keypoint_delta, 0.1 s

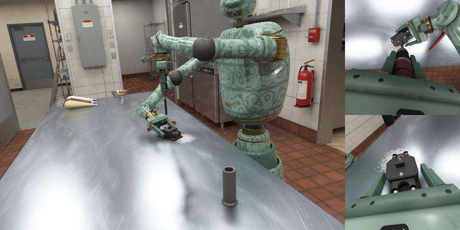R -54 453 1232, 64 42 -64, -70 0 -71, 84. L -60 212 1227, -1 100 0, -2 0 100, 34. Base. Camera 480, -2 28 96, 100 8 0

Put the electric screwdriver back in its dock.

R498497501500500501500500501 L513483460499501490502501511 B500500500
